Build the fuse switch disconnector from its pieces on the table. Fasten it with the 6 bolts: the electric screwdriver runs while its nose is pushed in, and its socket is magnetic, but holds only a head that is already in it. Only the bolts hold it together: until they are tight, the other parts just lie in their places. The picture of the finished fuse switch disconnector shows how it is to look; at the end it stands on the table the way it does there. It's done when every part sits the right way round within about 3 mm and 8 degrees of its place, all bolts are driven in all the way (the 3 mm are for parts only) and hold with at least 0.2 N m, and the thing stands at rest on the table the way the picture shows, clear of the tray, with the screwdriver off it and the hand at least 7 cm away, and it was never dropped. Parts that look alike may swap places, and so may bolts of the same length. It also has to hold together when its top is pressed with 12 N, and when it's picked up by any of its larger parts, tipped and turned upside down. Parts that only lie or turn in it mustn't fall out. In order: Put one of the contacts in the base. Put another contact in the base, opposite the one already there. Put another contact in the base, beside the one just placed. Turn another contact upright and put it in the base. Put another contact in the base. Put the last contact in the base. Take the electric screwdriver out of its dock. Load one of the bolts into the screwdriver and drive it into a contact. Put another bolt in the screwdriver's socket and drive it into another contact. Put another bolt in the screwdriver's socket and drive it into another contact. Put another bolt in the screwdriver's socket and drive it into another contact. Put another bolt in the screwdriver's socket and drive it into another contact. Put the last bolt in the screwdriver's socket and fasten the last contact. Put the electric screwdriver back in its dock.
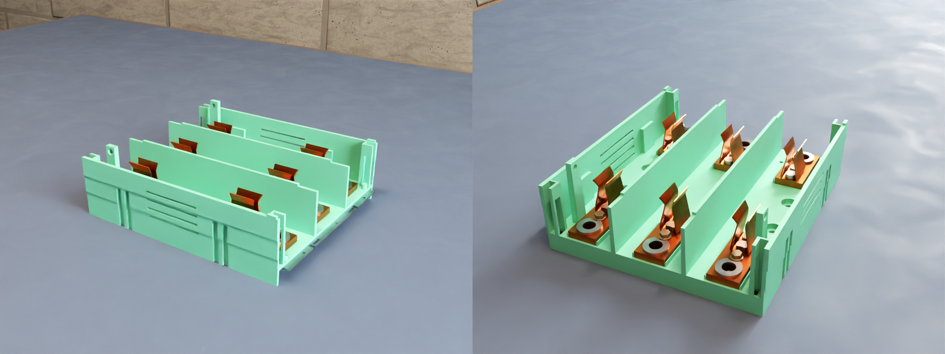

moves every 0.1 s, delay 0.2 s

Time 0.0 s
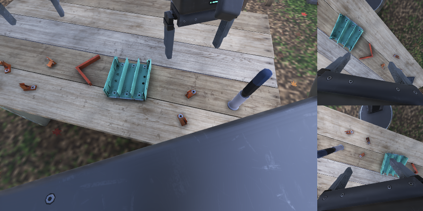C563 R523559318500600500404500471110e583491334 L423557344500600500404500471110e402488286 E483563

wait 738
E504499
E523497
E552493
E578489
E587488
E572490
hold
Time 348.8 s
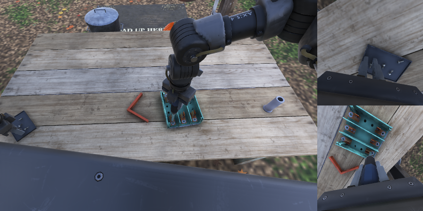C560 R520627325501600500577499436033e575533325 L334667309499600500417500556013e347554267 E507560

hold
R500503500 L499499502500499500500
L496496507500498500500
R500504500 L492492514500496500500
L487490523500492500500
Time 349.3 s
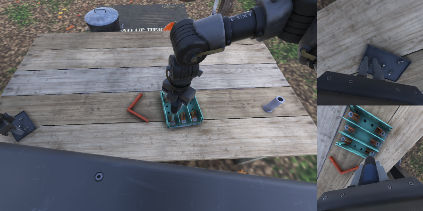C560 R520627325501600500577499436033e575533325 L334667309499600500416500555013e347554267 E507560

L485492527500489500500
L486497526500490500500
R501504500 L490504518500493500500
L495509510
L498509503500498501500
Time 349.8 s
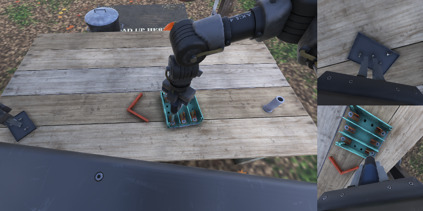C560 R520627325501600500577499436033e575533325 L328664319500600500410500544013e349558274 E507560

L500505500
hold
R500504500
L500500500
hold
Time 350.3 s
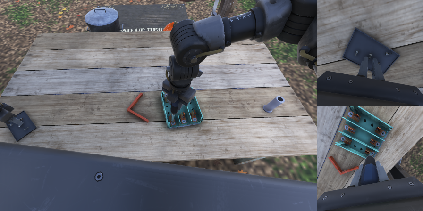C560 R520628325500600500577500436033e575534325 L327667321499600500409499541013e351560277 E507560

hold
R501504500
hold
hold
hold
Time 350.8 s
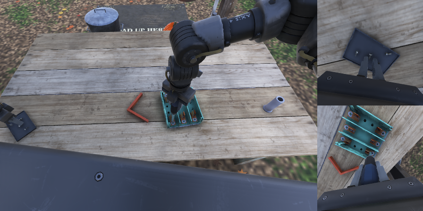C560 R520628325501600500577499436033e575534325 L327667321499600500409499541013e351560277 E507560

hold
R500504500
hold
hold
hold
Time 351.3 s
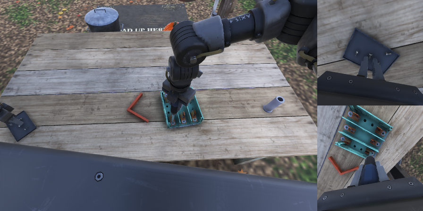C560 R520628325501600500577499436033e575534325 L327667321499600500409499541013e351560277 E507560

hold
R501504500
hold
hold
hold
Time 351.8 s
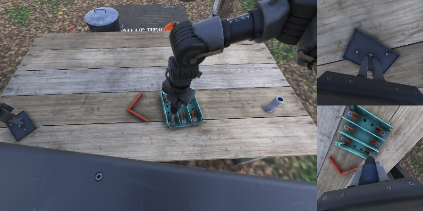C560 R520628325501600500577499436033e575534325 L327667321499600500409499541013e351560277 E507560

hold
R500504500 L501502500
L501506500500501500500
L501509500
L501509501500502500500
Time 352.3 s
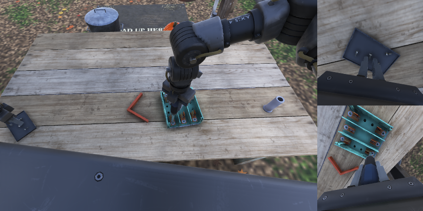C560 R520629325501600500577499436033e575534325 L327667321499600500409499541013e351561277 E507560

L501506501
L501503500
L500501500
L500501500
L500501500500500500487
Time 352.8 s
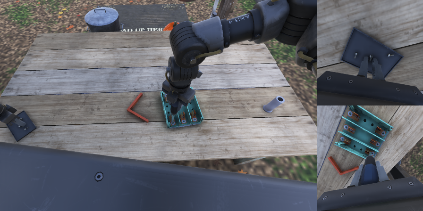C560 R520629325501600500577499436033e575534325 L327670321499600500410499543013e351562278 E507560

R500504500
hold
L499500501
hold
hold
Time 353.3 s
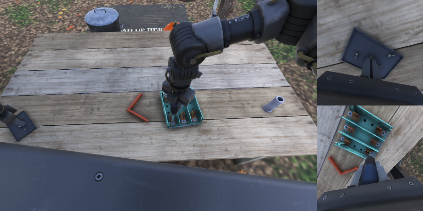C560 R520629325500600500577500436033e575535325 L327670321499600500410499543003e351563278 E507560

hold
hold
hold
Le500508495
hold
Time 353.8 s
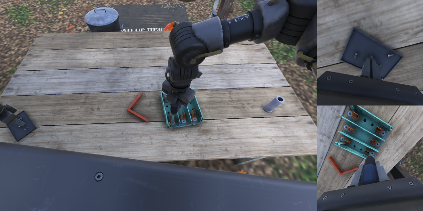C560 R520629325501600500577499436033e575534325 L327670321499600500410499543003e351563278 E507560

hold
hold
hold
hold
hold
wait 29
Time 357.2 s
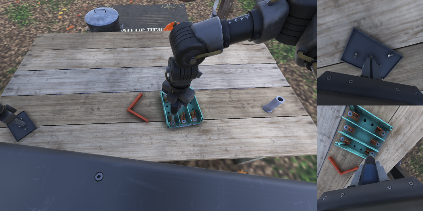C560 R520629325501600500577499436033e575535325 L327670321499600500410499543003e351565277 E507560

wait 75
L501497500
L502491501
L505484501
L512479501500502499500
L524479501501507498500
L539482502503513496500
L550486502505520494500
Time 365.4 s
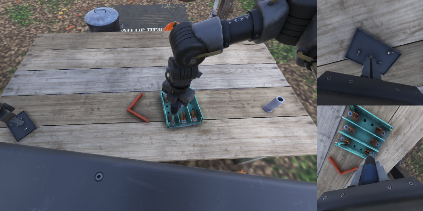C560 R520629325501600500577499436033e575535325 L329665321499600500410499544003e350561275 E507560

L556490503508528492500
L556493504511534491500
L555496504513538491500
L555497503515539491500
L555497503517540492500
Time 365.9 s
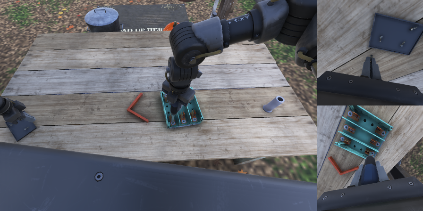C560 R520629325501600500577499436033e575535325 L351659323510599509432500573003e347554267 E507560

L554497503519538494500
L553496503520538495500
L553496503522537496500
L554497504524537497500
L554497503525535499500
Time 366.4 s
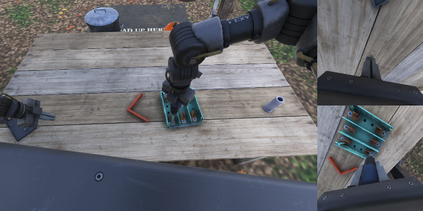C560 R520629325501600500577499436033e575535325 L377657324530593523487480597003e346551263 E507560

L555496503527534500500
L554494503528533501500
L552494502529532501500
L552494503530531502500
L551495505531528503500
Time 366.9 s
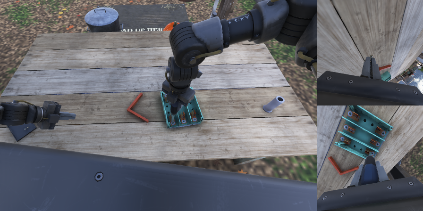C560 R520629325501600500577499436033e575535325 L403655326549580536539444573003e346554264 E507560

L554495506533527504500
L554495506534526505500e509528516
L555495505535525506500
L553494505536522507500
L553494503537521507500
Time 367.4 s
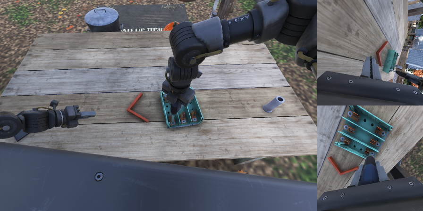C560 R520629325501600500577499436033e575535325 L429652328564562546565425510003e349565269 E507560

L553493501538519507500
L553493500539517508500
L553494500539515509500
L553495501538513509500e527542514
L554494503535511508500
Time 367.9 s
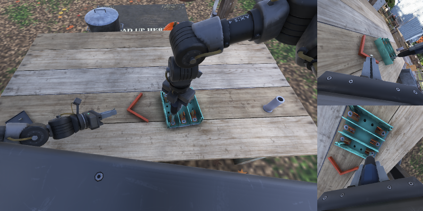C560 R520629325501600500577499436033e575534325 L454649329575540553566448446003e356582275 E507560

L555494504530508507500
L555495505523505506500
L550497507515503504500
L543500512508502502500
L532502514
